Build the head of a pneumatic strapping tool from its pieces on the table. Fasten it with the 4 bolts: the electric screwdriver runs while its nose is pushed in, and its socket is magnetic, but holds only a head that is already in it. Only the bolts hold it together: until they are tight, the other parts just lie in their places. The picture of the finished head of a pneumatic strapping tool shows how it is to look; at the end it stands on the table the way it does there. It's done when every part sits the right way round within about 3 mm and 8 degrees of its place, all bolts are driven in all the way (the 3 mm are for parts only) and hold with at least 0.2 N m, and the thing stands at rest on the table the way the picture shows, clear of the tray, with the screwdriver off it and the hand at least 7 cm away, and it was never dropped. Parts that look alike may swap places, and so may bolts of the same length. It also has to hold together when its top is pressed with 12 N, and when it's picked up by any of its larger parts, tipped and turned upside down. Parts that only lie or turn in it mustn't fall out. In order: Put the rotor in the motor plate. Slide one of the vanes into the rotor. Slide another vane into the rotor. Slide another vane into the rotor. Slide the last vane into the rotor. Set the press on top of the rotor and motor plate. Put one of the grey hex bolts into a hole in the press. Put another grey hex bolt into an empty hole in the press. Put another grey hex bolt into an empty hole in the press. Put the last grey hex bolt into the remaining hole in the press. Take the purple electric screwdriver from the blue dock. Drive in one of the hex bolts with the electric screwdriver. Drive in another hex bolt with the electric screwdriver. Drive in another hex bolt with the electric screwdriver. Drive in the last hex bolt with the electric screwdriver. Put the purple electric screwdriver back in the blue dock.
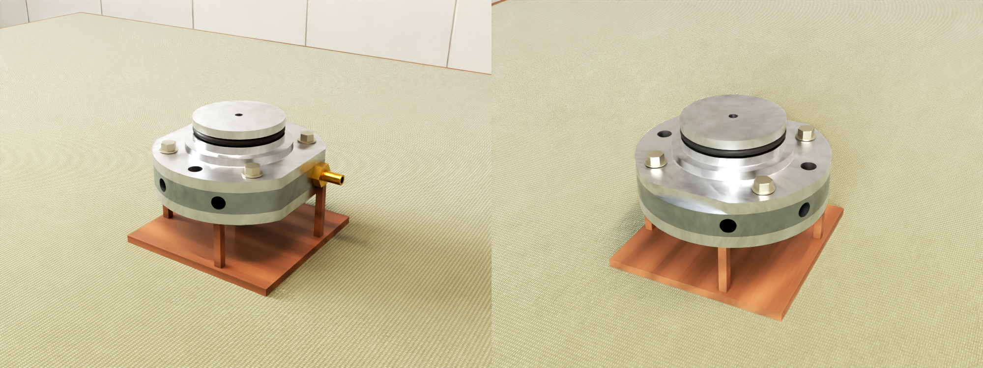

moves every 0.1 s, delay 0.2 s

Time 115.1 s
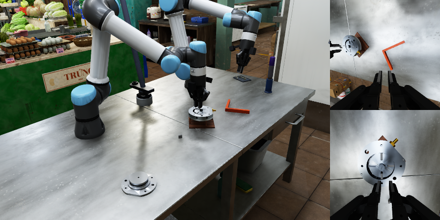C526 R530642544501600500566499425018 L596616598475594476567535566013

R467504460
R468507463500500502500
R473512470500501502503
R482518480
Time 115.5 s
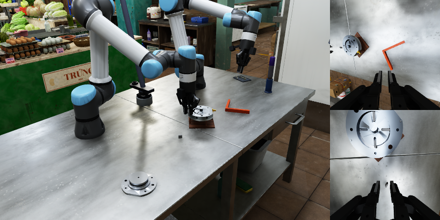C526 R516644526501600500566500425023 L596616598475594476567535566013

R490520489
R496516495
R499511499
R499508500
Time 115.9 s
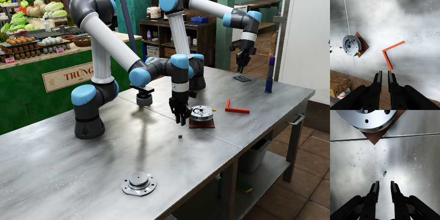C526 R509651519499600501566501425026 L596616598475594476567535566013

R500504500
R500502500
hold
hold
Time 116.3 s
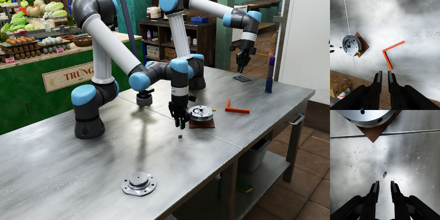C526 R509653519499600500566501425026 L596616598475594476567534566013

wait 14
R501501500500497500500
R502503501500489500500
R503505502500481500500
R503507503500472500500
